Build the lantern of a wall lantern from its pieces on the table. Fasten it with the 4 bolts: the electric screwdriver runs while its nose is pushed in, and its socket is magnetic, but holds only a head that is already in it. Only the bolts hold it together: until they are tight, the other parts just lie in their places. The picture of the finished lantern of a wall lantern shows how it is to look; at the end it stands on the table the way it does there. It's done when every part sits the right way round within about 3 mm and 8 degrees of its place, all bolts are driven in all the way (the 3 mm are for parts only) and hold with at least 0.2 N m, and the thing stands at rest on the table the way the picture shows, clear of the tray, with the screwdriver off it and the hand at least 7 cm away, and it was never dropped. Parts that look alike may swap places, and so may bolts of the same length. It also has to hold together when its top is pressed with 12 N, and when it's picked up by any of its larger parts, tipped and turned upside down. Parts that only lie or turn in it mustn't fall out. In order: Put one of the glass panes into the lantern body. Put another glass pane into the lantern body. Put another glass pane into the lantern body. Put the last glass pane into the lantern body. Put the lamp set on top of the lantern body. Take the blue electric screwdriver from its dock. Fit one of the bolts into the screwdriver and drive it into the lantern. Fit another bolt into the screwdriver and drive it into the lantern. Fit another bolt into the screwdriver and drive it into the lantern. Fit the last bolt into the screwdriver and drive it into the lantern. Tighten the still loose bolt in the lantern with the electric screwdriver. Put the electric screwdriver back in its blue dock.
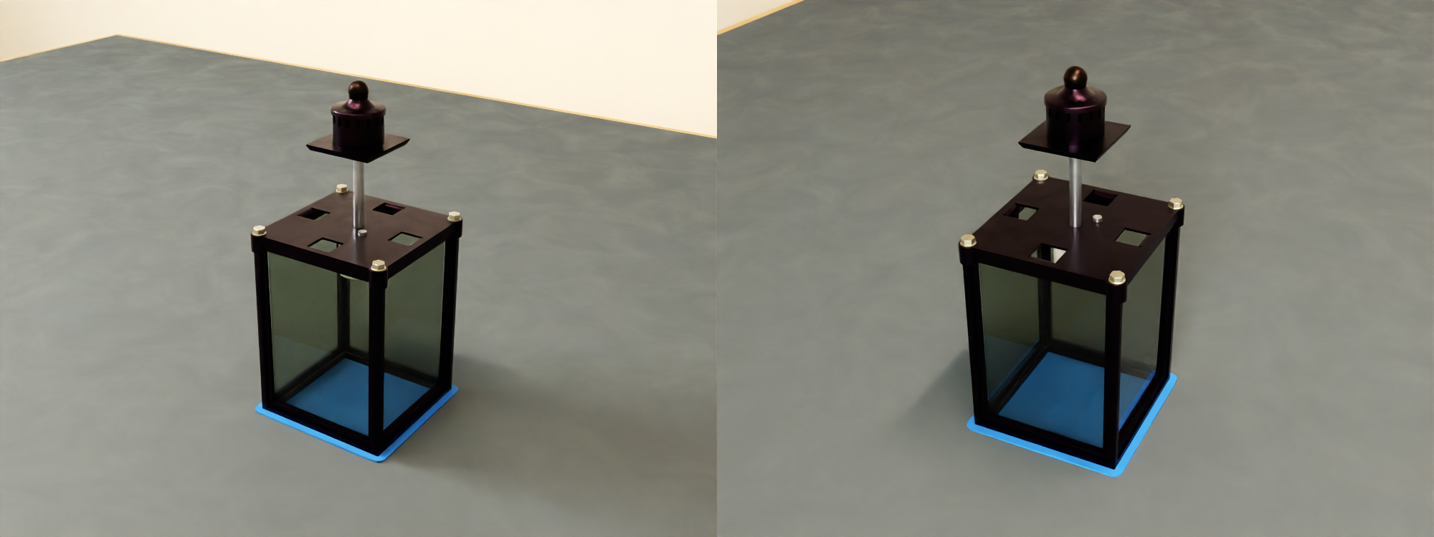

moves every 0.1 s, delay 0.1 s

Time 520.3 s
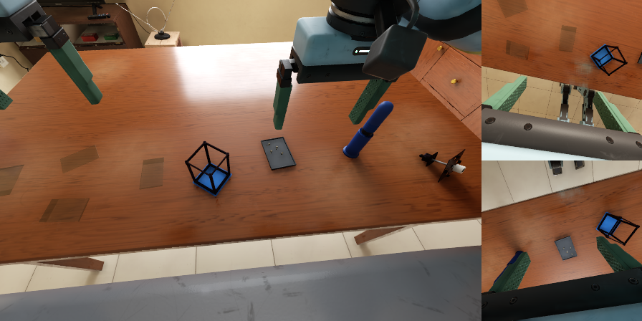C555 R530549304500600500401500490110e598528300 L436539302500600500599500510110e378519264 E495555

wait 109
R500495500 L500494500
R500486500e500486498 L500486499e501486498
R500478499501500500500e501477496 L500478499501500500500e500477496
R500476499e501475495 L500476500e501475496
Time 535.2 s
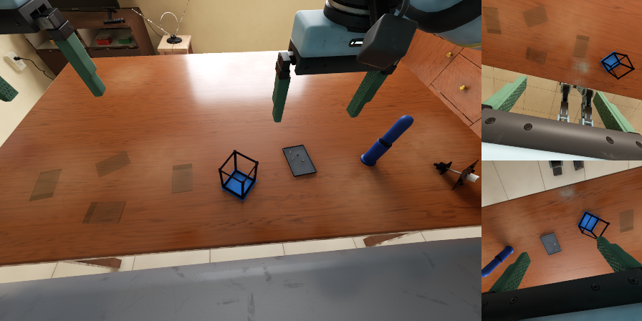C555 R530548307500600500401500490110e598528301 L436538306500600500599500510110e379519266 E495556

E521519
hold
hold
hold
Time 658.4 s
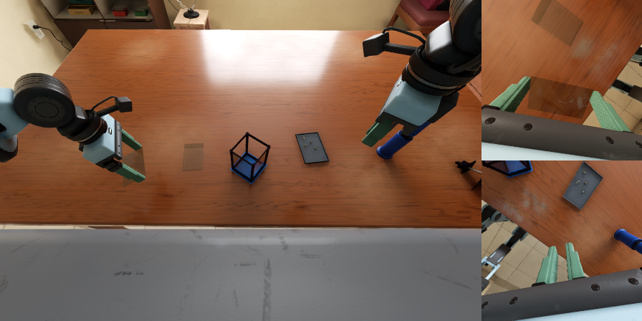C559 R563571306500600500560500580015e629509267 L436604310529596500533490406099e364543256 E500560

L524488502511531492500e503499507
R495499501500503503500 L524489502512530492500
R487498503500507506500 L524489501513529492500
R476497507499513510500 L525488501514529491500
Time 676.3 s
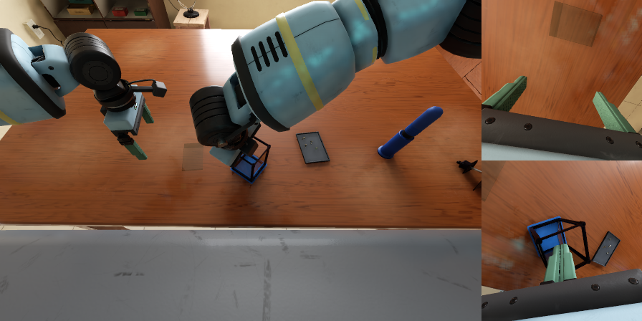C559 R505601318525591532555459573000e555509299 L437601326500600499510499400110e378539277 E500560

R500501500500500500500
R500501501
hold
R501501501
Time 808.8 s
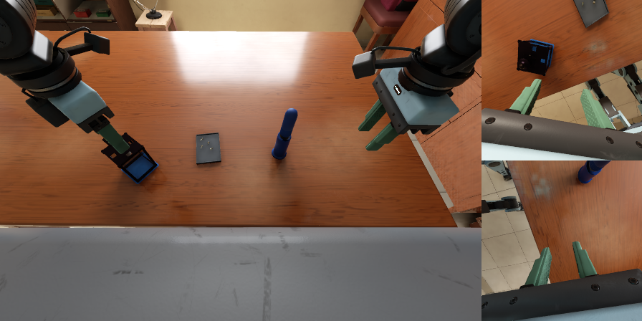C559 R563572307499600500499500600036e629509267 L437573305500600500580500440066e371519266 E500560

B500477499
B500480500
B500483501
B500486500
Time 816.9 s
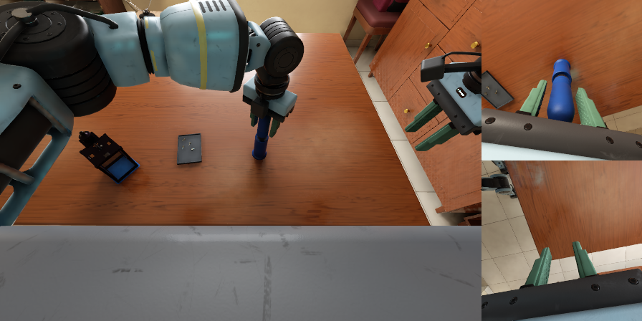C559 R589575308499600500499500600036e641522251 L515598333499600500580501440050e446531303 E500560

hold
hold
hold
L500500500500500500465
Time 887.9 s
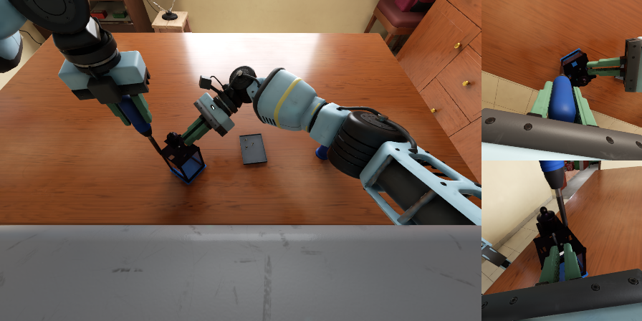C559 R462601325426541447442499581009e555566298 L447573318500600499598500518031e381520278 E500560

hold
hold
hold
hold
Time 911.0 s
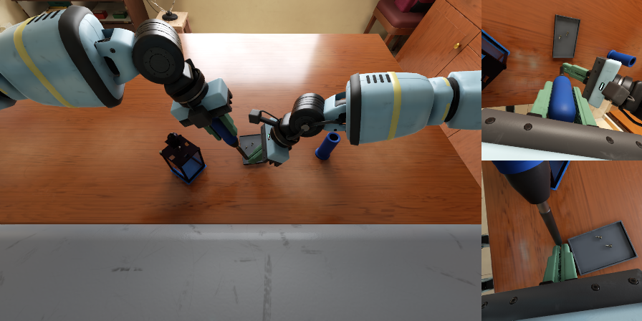C559 R508618320449586500499500600002e601539296 L493588320542591499591458501031e398536293 E500560

hold
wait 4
R500499500500500501500
hold
hold
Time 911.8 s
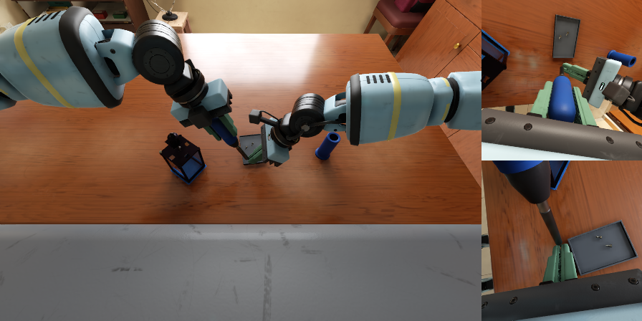C559 R508618320449586499499500600002e601539296 L493588320542591499591458501031e398536293 E500560

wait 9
L500498500
L499497500
R500500500 L499497500
hold
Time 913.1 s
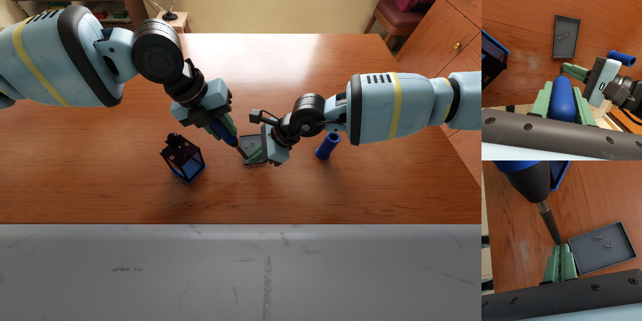C559 R508618320449586500499500600002e602539296 L492588320542591499591458501031e398536293 E500560

L501499500
L501500500
L501501500
hold
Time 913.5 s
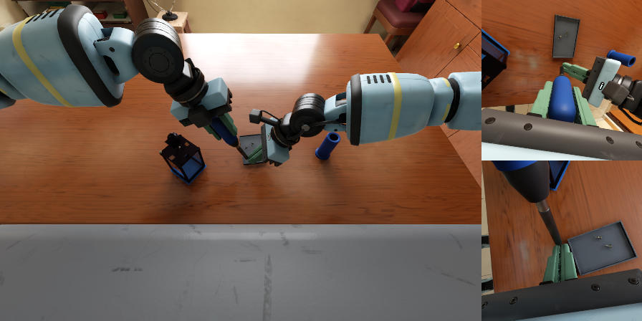C559 R508618320449586500499500600002e602539296 L493588320542591499591458501031e398536293 E500560

L501501500
hold
hold
L500500500
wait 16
L501500500499498500500
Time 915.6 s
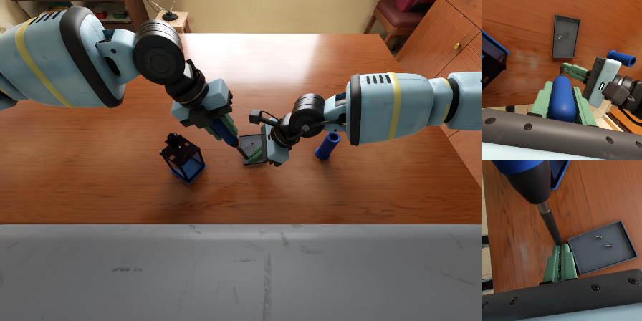C559 R508619320449586499499500600002e602539296 L493588320542591499591458501031e398536293 E500560

L501501500495489499500
L500501500491480499500e499497500
L500500499489475499500
L500499499488475500500
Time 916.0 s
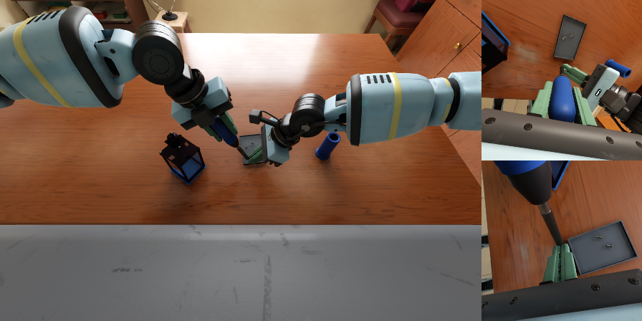C559 R508618320449586499499500600002e602538296 L493588320542591500588459524031e398535292 E500560

L500498500488475500500
L500500500489478500500
hold
L500500500499499499500
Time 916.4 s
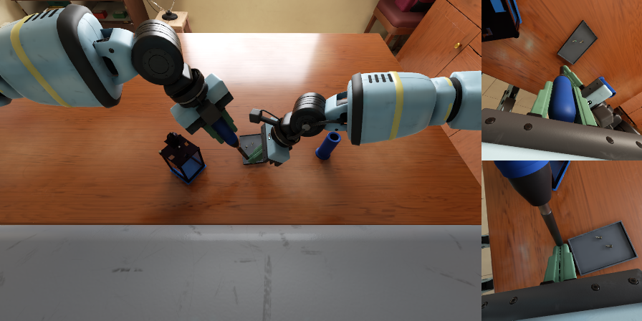C559 R508618320449586499499500600001e602539296 L493588320542591500574466558031e397535292 E500560

hold
hold
hold
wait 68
R500501500501500500514
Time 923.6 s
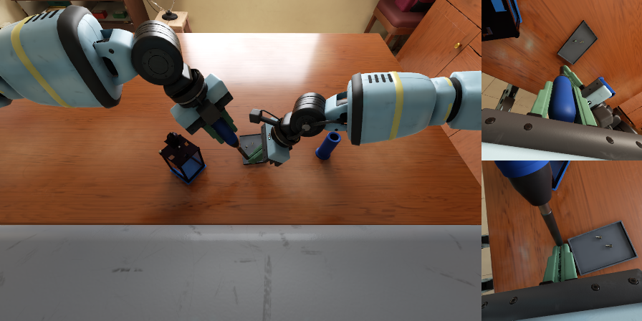C559 R508618320449586499499500600002e602539296 L493588320543590500575465557031e397535292 E500560

R500501500501500500508
R500500500500500500500 L500499500
hold
L498496500
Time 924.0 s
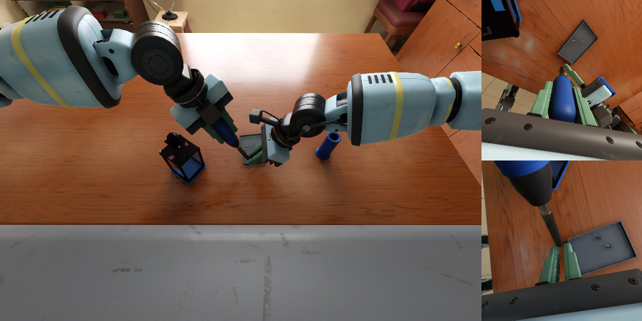C559 R508618320449586500499500600009e602538296 L493588320543590499575465557031e397535292 E500560

L496490500
L491482501501502502500
L484476502502506504500e495482497
R496498500499498501500 L478470503503510507500
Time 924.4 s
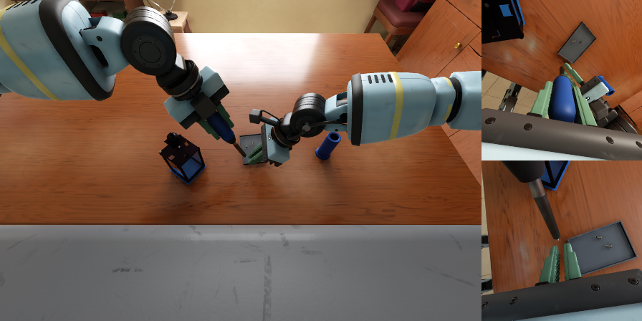C559 R508618320449586500499500600009e602538296 L490583320541591499577466554031e396533292 E500560

R490494502497494503500 L474467503504514511500
R480488506496489507500 L473467503504517513500
R470485508494485511500 L473473503504519514500
R463480511493482514500 L477482503504521515500
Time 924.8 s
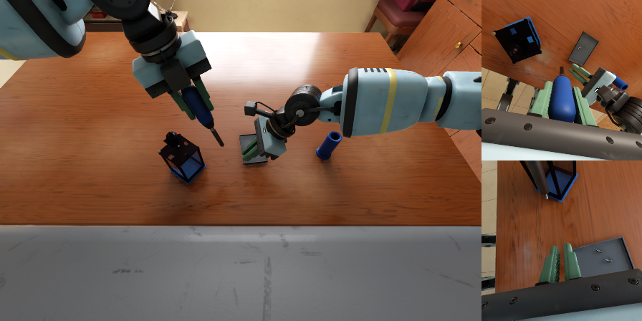C559 R503614321445583492490503599009e600541296 L480570321528596497589475538031e395522290 E500560

R459477512492480518500 L482493501505521516500
R459476512493480520500 L488501500504518514500e512489504
R461475513494482521500e449522506 L493504500502514510500
R462477511495485520500 L497503500501508506500
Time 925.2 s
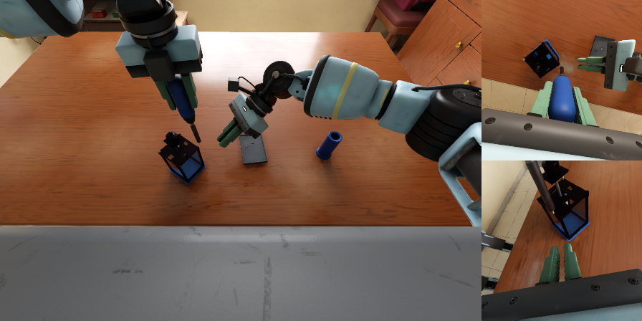C559 R484603326431562463458508590009e585554300 L472566321504600498600496506031e399516291 E500560

R462483506496488519500
R465493499497491514500 L499501499500501501500
R471498494499495508500
R478503490500499504500
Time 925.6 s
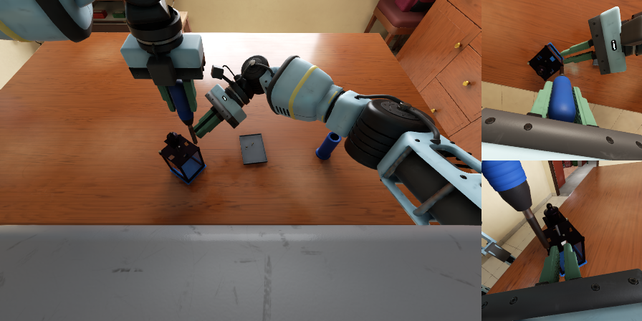C559 R469598328426542447442501581009e562561300 L471568321499600499600501501031e401516292 E500560

R484506490
R490505493
R495503497
hold
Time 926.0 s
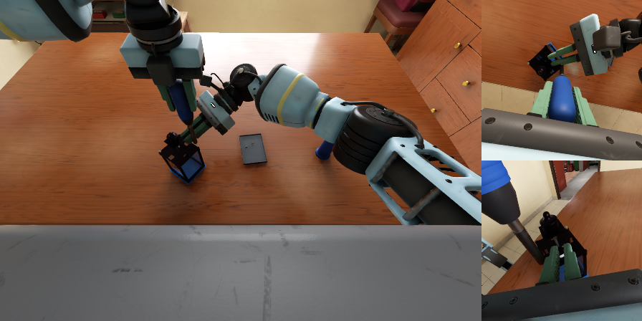C559 R462600324425540447442499581009e557563299 L471568321500600499600500501031e401516292 E500560

hold
hold
hold
hold
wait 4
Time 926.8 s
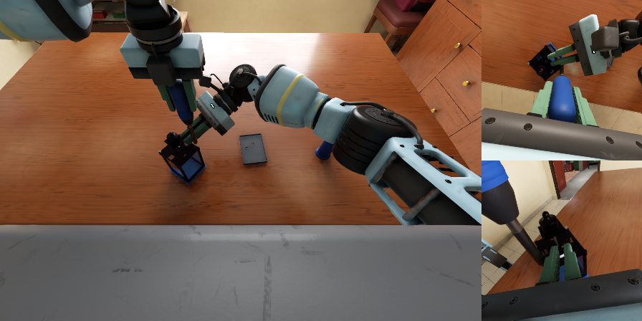C559 R462600324425540447442499582009e557564299 L471568321500600499600500501031e401516292 E500560

hold
hold
hold
hold
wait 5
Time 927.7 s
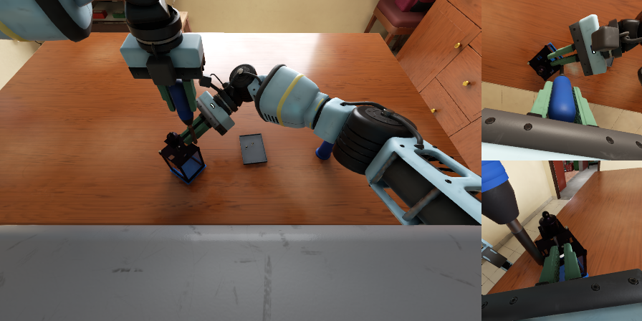C559 R462600324425541447442499582009e557564299 L471568321500600499600500501031e401516292 E500560

hold
hold
hold
hold
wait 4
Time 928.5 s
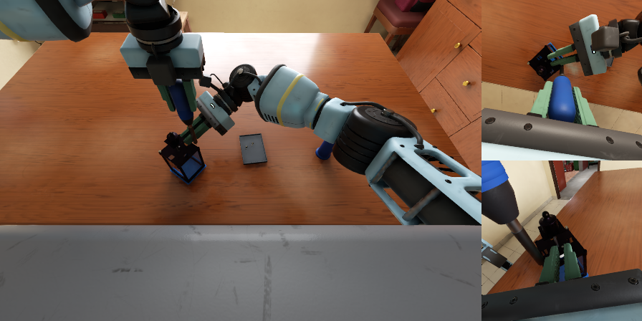C559 R462600324425541447442499582009e557564299 L471568321500600499600500501031e401516292 E500560

hold
hold
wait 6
L501500499
L501501498
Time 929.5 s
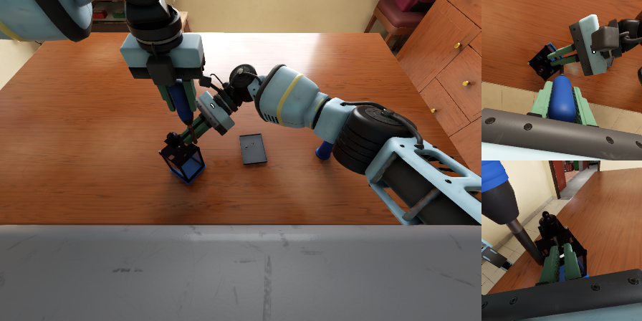C559 R462600324425541447442499582009e557564299 L471568321500600499600500501031e401516292 E500560

L501502498
L500503499
L500504500
L501504500
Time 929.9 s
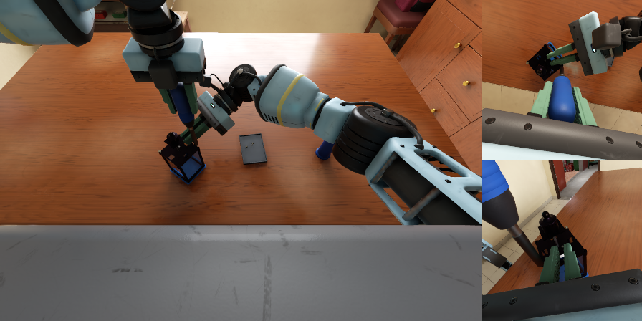C559 R462600324425541447442499582009e557564299 L472569321500600499600500501031e401517292 E500560

L501504500
L500503500
L499502499
L499502499
